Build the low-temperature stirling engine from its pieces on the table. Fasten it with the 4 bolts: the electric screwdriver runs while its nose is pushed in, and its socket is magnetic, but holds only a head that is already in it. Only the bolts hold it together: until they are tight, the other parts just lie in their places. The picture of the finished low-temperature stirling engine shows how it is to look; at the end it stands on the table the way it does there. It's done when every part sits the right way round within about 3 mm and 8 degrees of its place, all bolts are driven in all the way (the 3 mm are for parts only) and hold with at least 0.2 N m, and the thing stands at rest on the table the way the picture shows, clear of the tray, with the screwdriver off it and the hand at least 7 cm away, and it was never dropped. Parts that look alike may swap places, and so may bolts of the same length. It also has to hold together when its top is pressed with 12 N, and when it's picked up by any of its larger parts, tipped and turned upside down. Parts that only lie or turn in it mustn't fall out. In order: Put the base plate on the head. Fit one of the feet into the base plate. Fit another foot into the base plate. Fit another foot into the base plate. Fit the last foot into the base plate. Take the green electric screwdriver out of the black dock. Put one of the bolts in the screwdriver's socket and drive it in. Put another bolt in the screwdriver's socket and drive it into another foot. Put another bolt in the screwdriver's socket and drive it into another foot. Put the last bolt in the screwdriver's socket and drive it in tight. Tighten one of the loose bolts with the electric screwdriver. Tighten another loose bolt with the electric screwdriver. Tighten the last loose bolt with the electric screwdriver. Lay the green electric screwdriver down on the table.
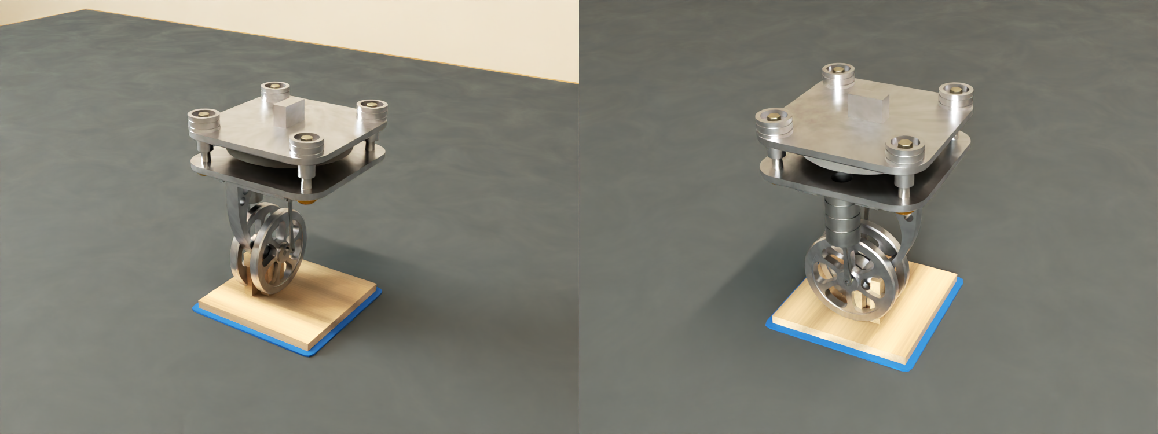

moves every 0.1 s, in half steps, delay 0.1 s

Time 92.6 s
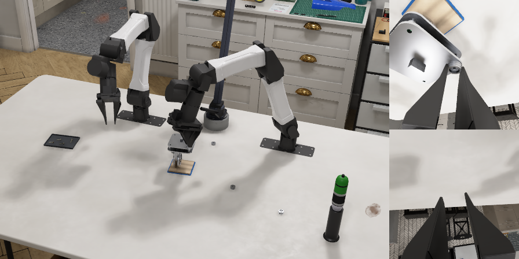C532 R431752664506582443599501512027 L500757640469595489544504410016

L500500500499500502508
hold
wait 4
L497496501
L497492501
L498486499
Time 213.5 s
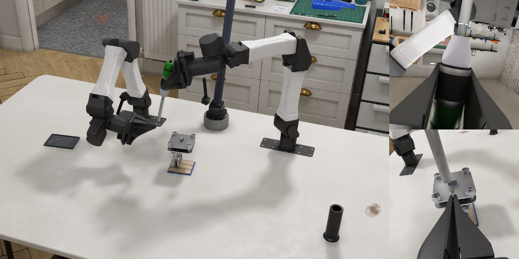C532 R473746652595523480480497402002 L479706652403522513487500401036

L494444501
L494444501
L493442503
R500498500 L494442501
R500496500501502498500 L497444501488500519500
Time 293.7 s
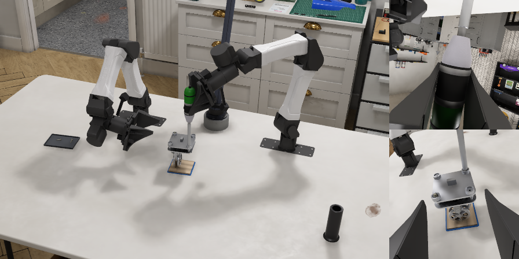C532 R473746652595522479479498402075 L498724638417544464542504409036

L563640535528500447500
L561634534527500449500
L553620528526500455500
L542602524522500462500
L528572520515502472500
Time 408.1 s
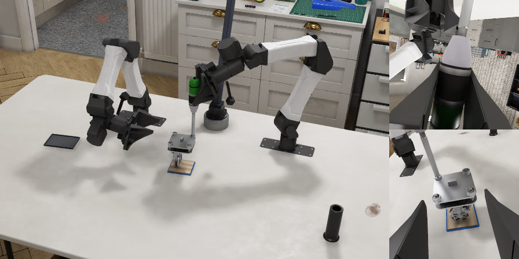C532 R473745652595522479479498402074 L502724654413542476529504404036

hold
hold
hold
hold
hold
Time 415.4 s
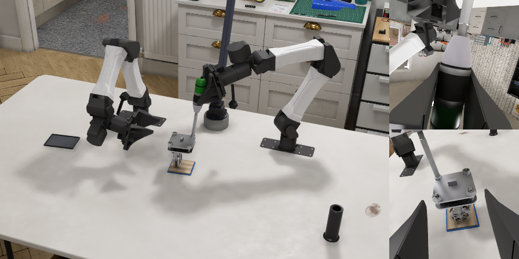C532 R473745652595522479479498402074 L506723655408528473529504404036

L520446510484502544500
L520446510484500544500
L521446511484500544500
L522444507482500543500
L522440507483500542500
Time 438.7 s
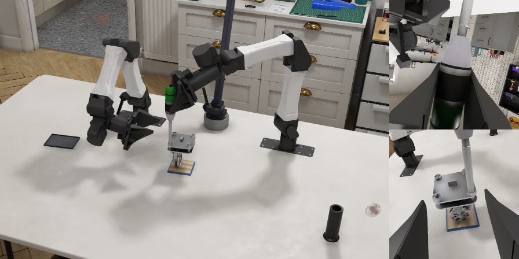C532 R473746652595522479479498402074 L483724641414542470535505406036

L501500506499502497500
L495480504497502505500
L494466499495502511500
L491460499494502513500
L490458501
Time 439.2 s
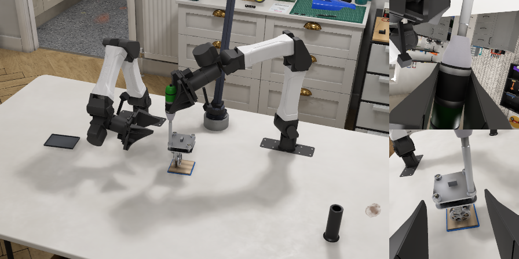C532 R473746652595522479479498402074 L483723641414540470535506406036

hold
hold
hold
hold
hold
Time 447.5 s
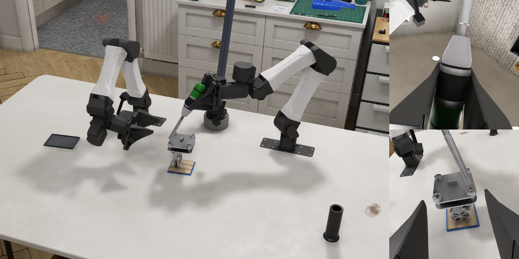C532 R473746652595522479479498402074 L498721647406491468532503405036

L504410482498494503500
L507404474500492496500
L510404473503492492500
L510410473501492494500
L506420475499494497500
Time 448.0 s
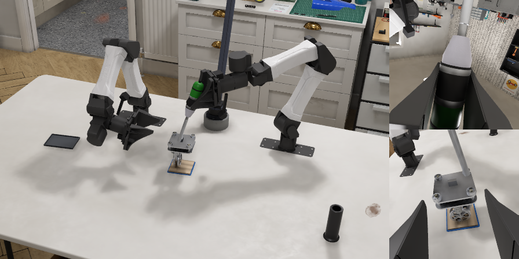C532 R473746652595522479479498402074 L500719643408514464537504407036

L501432479497494501500
L498436485496496507500
L495438490
L492438490490498520500
L488436493
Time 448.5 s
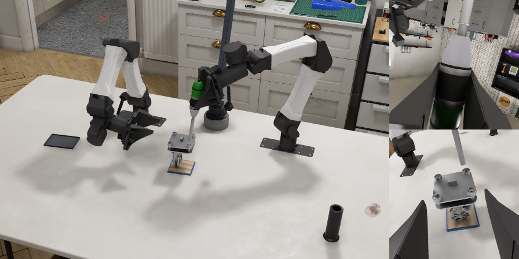C532 R473746652595522479479498402074 L503719640412530462541504409036

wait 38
L488438493
L488440493
L487444494
L487446494
L488448493
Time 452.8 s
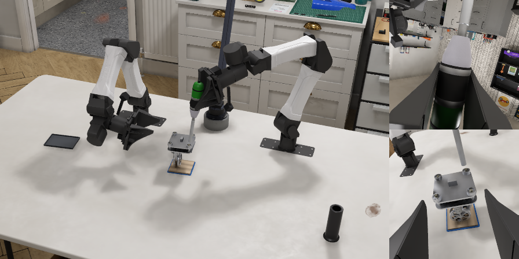C532 R473746652595522479479498402074 L503719640413530462541504409036

L488446493491500522500
L489444491
L489442495
L490444494489500521500
L490448494491500518500
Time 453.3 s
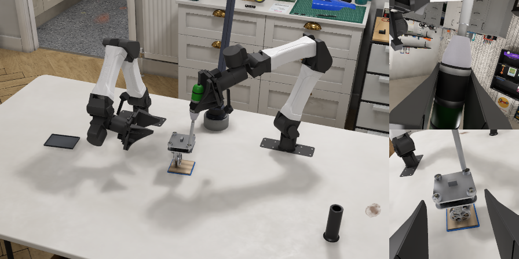C532 R473746652595522479479498402074 L503721640412530462541505409036

L492452495492500516500
L492458495493500515500
L490462496494500513500
L492466497
L494470494495500511500
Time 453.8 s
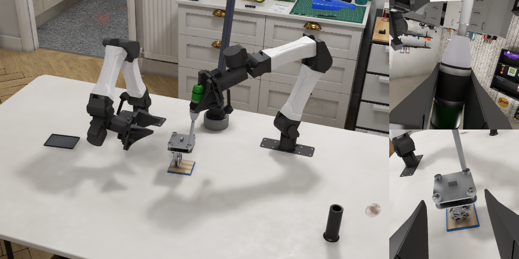C532 R473746652595522479479498402074 L503721640412530462541505409036

hold
L490472496
hold
L490470494
L490470494
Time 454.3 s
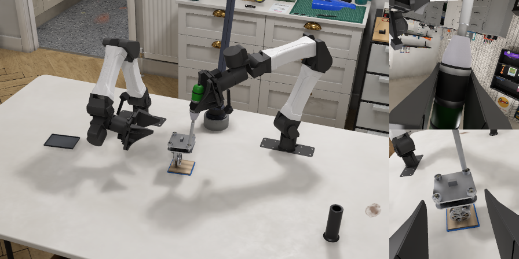C532 R473746652595522479479498402074 L503721640412530462541505409036

hold
L487468494
hold
L488468493
L488468493495500508500
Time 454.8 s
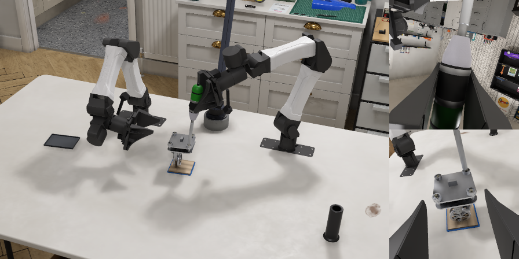C532 R473746652595522479479498402074 L502721639412530462541505409036

L486468492496500507500
L483466489498500503500
L480468490499500502500
L480468487500498500500
L480468487500498500500
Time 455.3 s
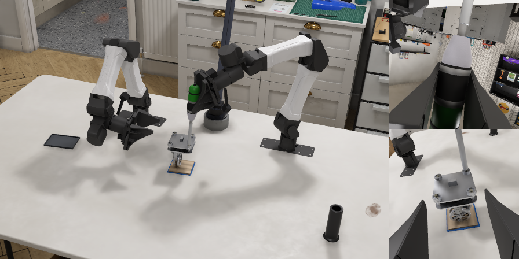C532 R473746652595522479479498402074 L500721639414535463541505409036

L481468488499500502500
L484468492497500505500
L486468496
hold
hold
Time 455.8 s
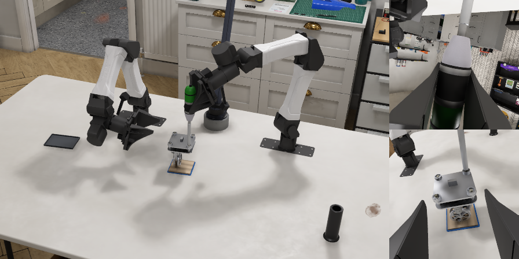C532 R473746652595522479479498402074 L498721637416541464542506409036

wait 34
L490474496496500510500
L494480499496500507500
L496494502499500502500
L503514502503500495500
L512536507507500488500
L519560514513502480500
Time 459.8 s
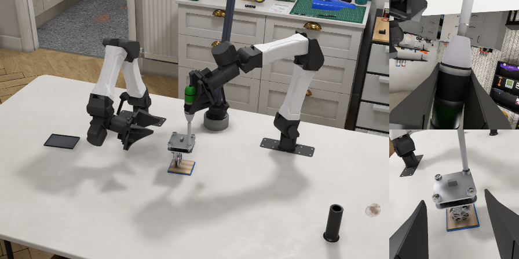C532 R473746652595522479479498402074 L498722638417542464542505409036

L532584517518500471500
L542606527522502462500
L549622531526502455500
L558634536529500450500
L561638538530500448500
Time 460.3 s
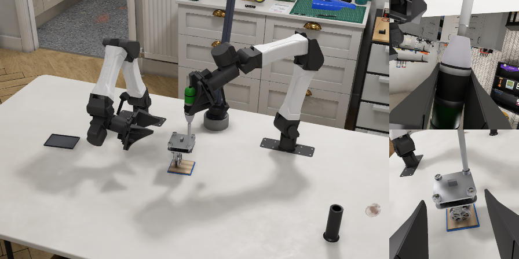C532 R473746652595522479479498402074 L498724638417543465541505409036

L565638539530500448500
L565638539
hold
hold
hold
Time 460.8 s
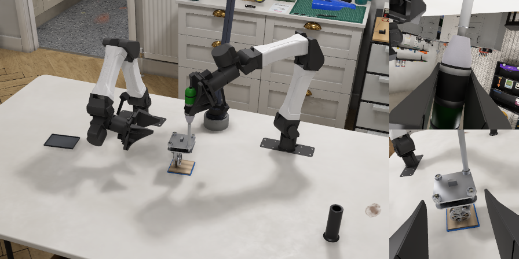C532 R473746652595522479479498402074 L499724638417543464542505409036

hold
hold
L561638538
hold
L564638538
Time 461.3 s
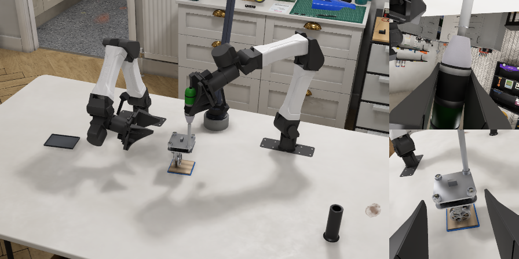C532 R473746652595522479479498402074 L499724638417543464542505409036

L564638538
hold
hold
L563638539
hold
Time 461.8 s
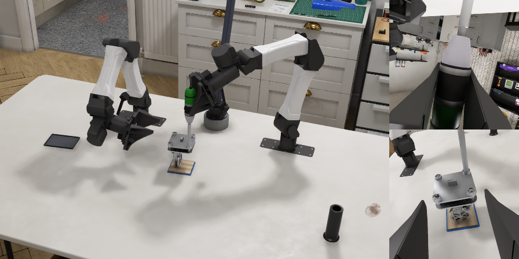C532 R473746652595522479479498402074 L499724638417543464542505409036

L564638538
hold
hold
L563638539
hold
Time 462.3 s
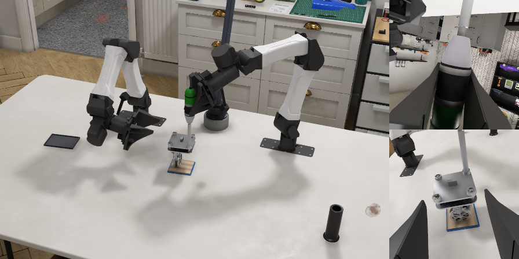C532 R473746652595522479479498402074 L499724638417543464542505409036

hold
L563638539
hold
hold
L564638538
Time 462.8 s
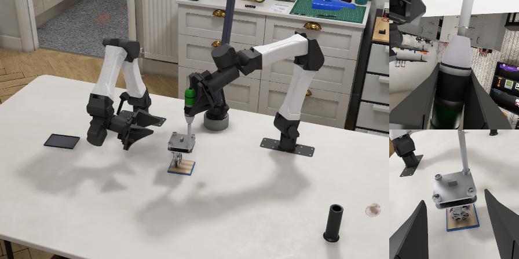C532 R473746652595522479479498402074 L499725638417543464542505409036

hold
hold
hold
hold
L563638539
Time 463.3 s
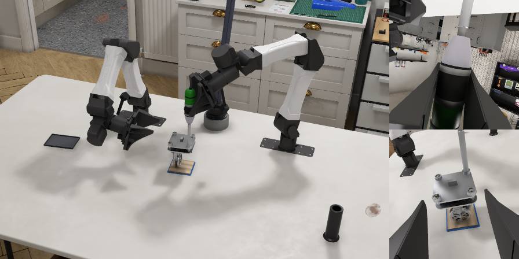C532 R473746652595522479479498402074 L499725638417543464542505409036

hold
L564638538531502446500
hold
L559634542530504448500
L557630541529504450500
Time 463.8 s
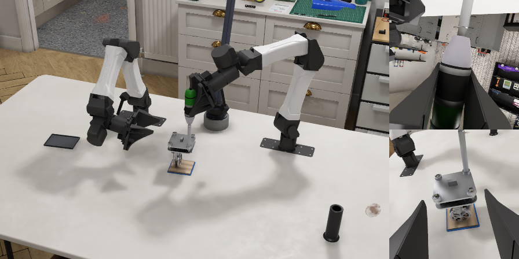C532 R473746652595522479479498402074 L499725637417543464543506410036

L551618535526504455500
L544602532522504462500
L533576523516504470500
L519546514509504482500
L508518510504504493500
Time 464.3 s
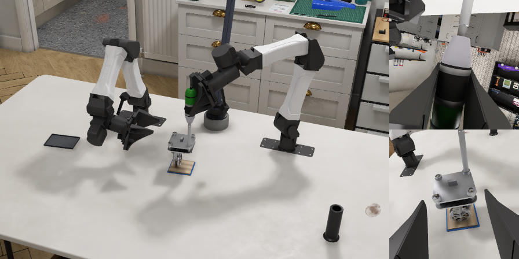C532 R473746652595522479479498402074 L499724637417542463543506410036

L500492507499504502500
L495476504496504507500
L494466499494502510500
L493462500493502512500
L492462497
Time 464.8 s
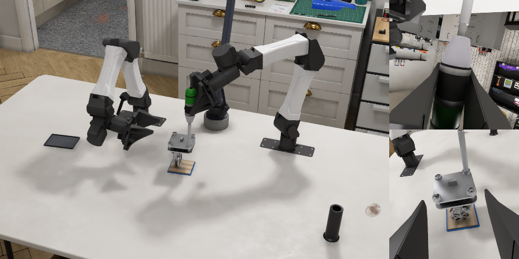C532 R473746652595522479479498402074 L499723637416541463542506410036

hold
hold
hold
hold
hold
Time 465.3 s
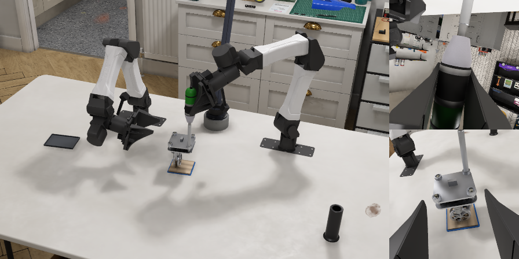C532 R473746652595522479479498402074 L499723637416541463543506410036

hold
hold
hold
hold
hold
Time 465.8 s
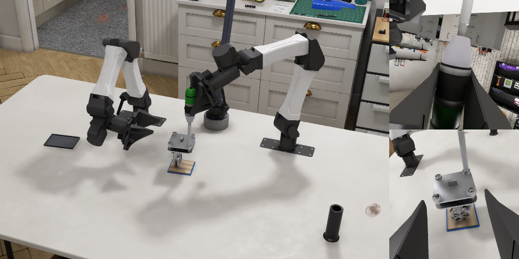C532 R473746652595522479479498402074 L499723637416541463543506410036

hold
hold
hold
hold
hold
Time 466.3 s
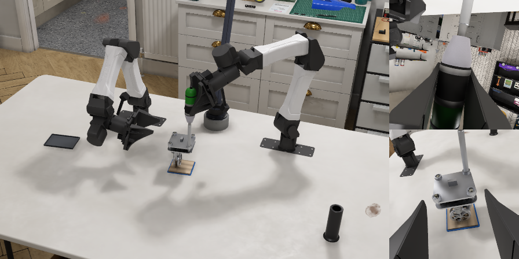C532 R473746652595522479479498402074 L499723637416541463543506410036

L492460497
L492456497492502514500
L491452499489502517500
L494448501488502523500
L502444501485502528500
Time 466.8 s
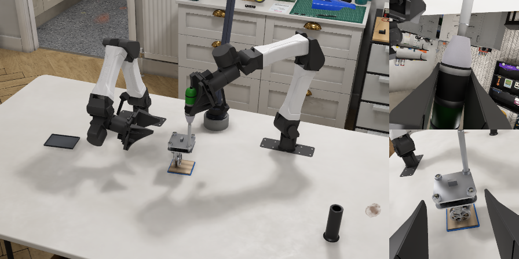C532 R473746652595522479479498402074 L499723637416540463543506410036

L506442506480502535500
L509442508478502538500
L514442511478502543500
L517444511478502543500
L519444512477502545500
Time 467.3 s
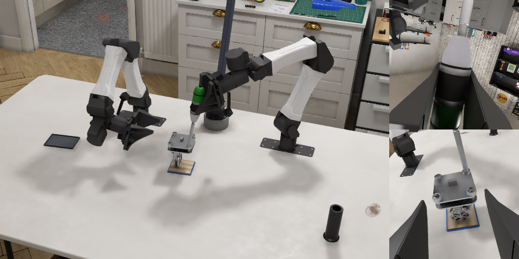C532 R473746652595522479479498402074 L504723640411524461542505409036

L519446512478502543500
L520446513477500545500
L520446513478500543500
L521440508479500541500
L518434509478502538500
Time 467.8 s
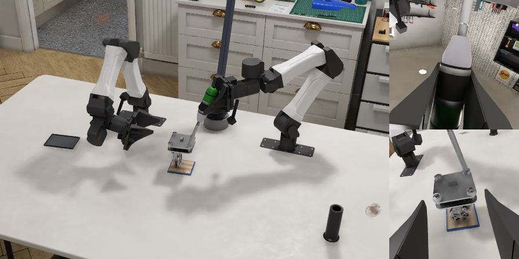C532 R473746652595522479479498402074 L510724643409503459541505409036

L514426508479500537500
L512418507480500535500
L510412504482500533500
L507412504483500532500
L507418504
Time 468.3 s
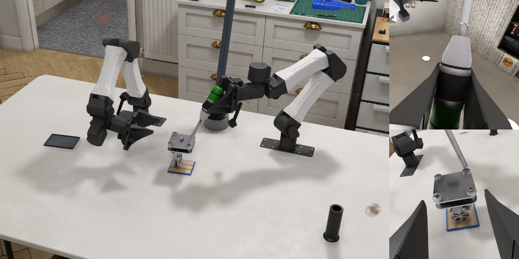C532 R473746652595522479479498402074 L513723644409492460540504409036

hold
L506428501
L505430503
L504430505
hold
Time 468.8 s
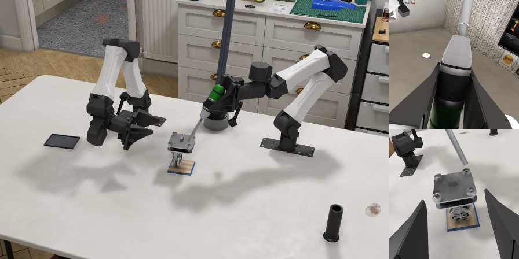C532 R473746652595522479479498402074 L513722645409490459540504409036

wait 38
L502430504
L496428507487502520500
L485424509490506515500
L471420512494508510500
L458414518494510506500
L444412529496514502500
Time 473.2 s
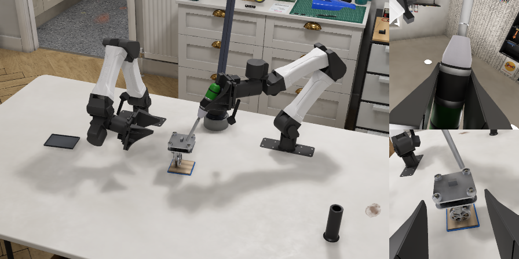C532 R473746652595522479479498402074 L510722646407497463537504407036

L435410532499516497500
L431412535500518496500
L432414533500516496500
L440422528500514500500
L448428522500512504500
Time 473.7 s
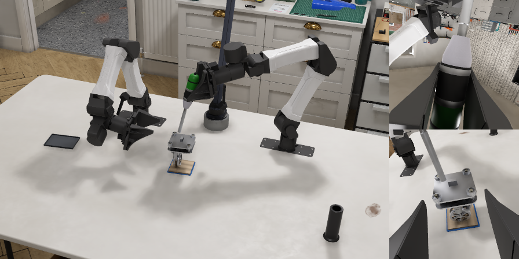C532 R473746652595522479479498402074 L496718655405521476525504403036

L461436513498508511500
L470438507498504515500
L480438502
L484434499
hold
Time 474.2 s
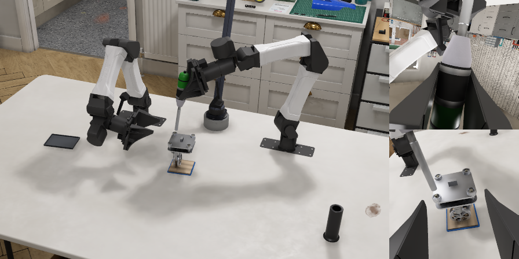C532 R473746652595522479479498402074 L491719658406530481521506402036

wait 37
L487434499
L487436499492500524500
L487438499
L487440499
L487444499491500525500
L488444500
L488442500
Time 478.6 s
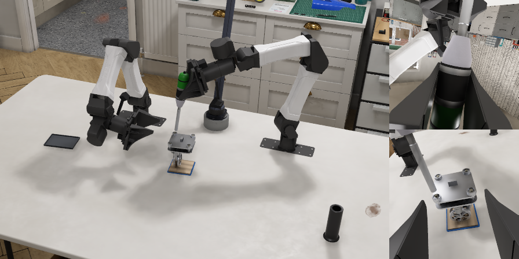C532 R473746652595522479479498402074 L491719658406529481521505402036

L488438500
L488436500492500524500
L489440498
L491446499494502520500
L491452499494502517500
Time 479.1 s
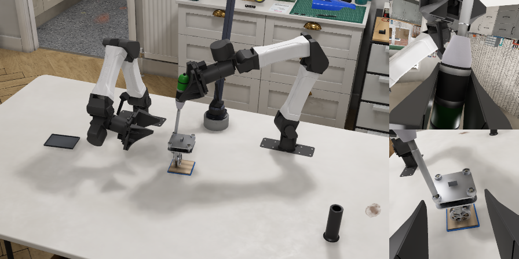C532 R473746652595522479479498402074 L490721658406529481522505402036

L492456502495502516500
L494462499496500514500
L494464499
L494466499497500512500
L494468499
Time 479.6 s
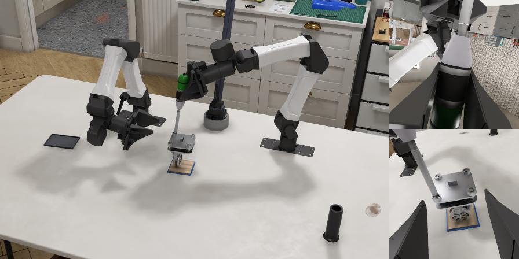C532 R473746652595522479479498402074 L490721659406529481521504402036

L492468497
hold
L490468501
L488466500
L488466497
hold
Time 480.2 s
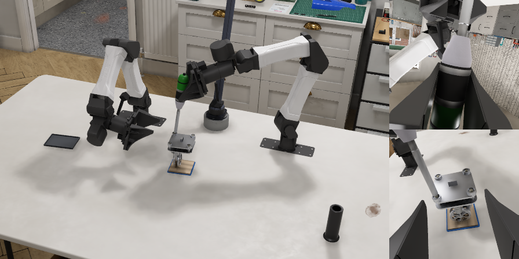C532 R473746652595522479479498402074 L490721658406529481521504402036

L488464497
L488464497498500511500
L487464499
L484462499497502508500
L480462494500500504500
